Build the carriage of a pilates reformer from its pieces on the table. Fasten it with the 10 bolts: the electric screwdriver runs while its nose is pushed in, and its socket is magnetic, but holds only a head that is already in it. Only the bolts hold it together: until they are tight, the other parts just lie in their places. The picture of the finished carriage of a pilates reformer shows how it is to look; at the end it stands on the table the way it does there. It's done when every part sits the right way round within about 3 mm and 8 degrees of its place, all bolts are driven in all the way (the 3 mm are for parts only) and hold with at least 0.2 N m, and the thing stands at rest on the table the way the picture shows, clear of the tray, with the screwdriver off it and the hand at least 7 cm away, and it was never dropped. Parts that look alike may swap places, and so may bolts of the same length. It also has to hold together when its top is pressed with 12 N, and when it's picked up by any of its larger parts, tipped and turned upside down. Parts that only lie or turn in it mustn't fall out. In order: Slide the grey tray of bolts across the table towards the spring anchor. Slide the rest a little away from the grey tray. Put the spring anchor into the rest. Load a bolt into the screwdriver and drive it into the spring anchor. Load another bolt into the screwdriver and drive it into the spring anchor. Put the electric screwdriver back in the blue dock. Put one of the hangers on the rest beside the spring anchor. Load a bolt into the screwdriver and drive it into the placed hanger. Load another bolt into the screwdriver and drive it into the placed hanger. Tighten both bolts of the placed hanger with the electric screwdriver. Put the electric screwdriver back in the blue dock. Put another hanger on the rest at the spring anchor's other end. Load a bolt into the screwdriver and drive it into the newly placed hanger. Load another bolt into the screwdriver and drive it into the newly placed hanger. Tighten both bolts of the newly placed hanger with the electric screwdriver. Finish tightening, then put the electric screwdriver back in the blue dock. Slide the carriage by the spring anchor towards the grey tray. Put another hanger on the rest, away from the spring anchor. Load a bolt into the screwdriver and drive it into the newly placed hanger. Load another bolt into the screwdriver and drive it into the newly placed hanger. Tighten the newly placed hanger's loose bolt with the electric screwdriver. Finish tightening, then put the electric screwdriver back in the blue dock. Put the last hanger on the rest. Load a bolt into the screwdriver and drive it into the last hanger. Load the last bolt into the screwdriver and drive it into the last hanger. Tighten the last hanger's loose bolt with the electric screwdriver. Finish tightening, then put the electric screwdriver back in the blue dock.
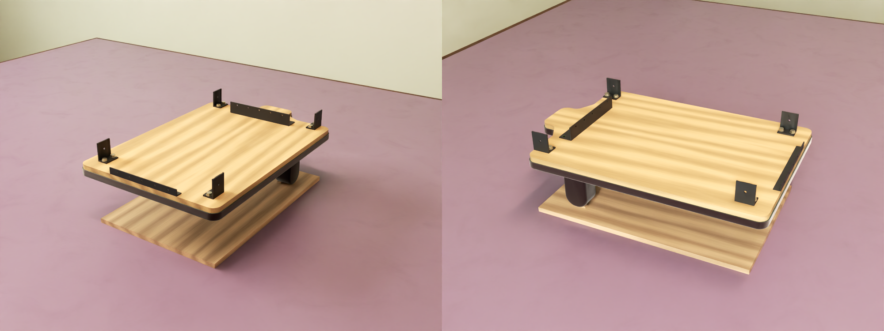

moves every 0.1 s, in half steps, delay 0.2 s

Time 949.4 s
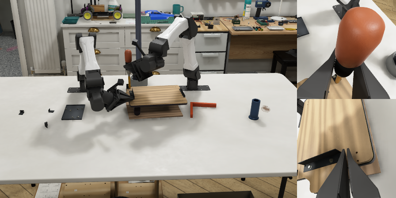C526 R478677622584544533517536408004 L468648662422543545551504586029

hold
hold
hold
hold
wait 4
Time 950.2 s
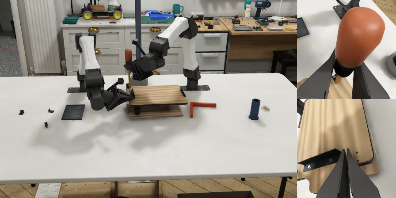C526 R478676622584544532517535408004 L468648662421543544551504586029

hold
R506478490
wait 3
R505494488491500501500 L511394531487508533500
R503522489499500503500 L513378534487510538500
R501546490504500507500 L513370534487512540500
R496564493505500516500 L514368531488510542500
R492578495506498522500 L514364531
R489590497505498527500 L516356535484510544500
R486592499 L516348539481510546500
R487588498503498528500 L518340543476512549500
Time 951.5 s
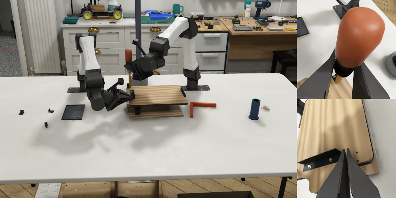C526 R478678622584544533517536408004 L469648662421543544550503586029

L520336546472512551500
L521332548
R491558496500498519500 L521332548471512552500
R497514490494500506500
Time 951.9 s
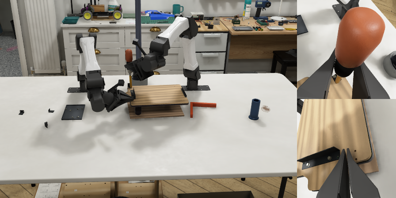C526 R478679622583545533517537409004 L469647662422543544550501587029

R502474487488502495500 L515362540476512547500
R505458488483502494500
R503454489481502495500
hold
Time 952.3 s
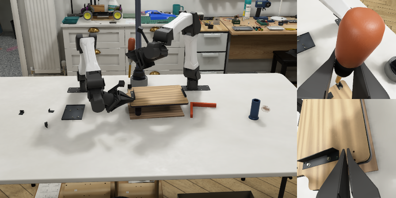C526 R478680622583545533517537409004 L471633666417537542550517585029

R502460492
hold
hold
hold
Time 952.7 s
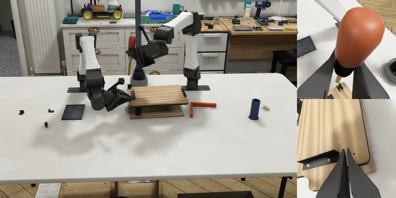C526 R478677621583546531517532407004 L472632666417536542550518585029

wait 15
R500478496 L501456513495508519500
R490478499 L496470509497508514500
R480478505490500503505 L489490502500506507500
R465474519489500509500 L481504495504508502500
R449468532484498516504 L472516489507510500500
R426470556483496526500 L465526484509510499500
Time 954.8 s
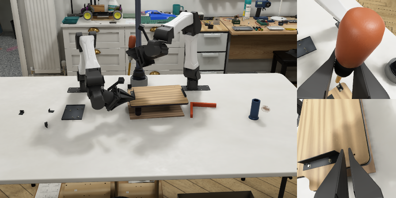C526 R477676621583546530517531407008 L471633667417537543551517584029

R410478576484494535504 L464530486509510499500
R401490591488490542500 L471520494505510501500
R400502599492488545500 L476508495502510503500
R416508589496486540500 L485494498
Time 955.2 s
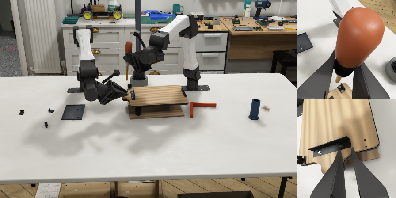C526 R469672626579555527514527405016 L467640664420538547554511584029

R431510576498486532500
R454508555500488523500 L494482501500504507500
R469506537500490516504
R480504526499494510500
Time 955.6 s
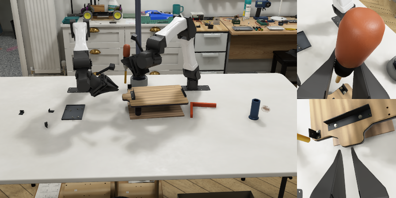C526 R459672637569567528513526404016 L465642663421538549556509583029

hold
R487498517498496504497
hold
hold
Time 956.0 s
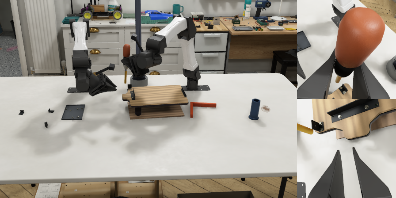C526 R457673639565570530514528405018 L465642663421538549556509583029

R489494513498498504500
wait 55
L497478499502502508500
L503472493506502510500
L507468489512500512500
L511466484515498510500
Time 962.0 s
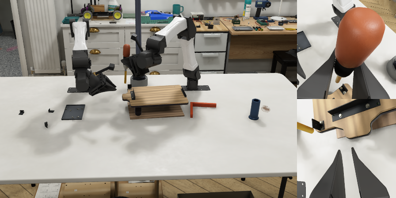C526 R457673639565570530514528405017 L465642663421538549556509583029

L512466481520498509500
L512464481520498509500
L510464485
L507466491513500511500
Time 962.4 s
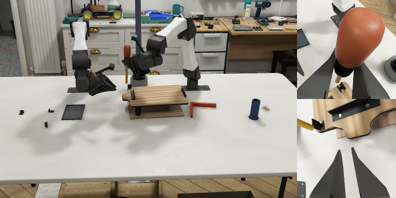C526 R456673639565570530514528405017 L467643661421538549554505584029

hold
hold
hold
hold
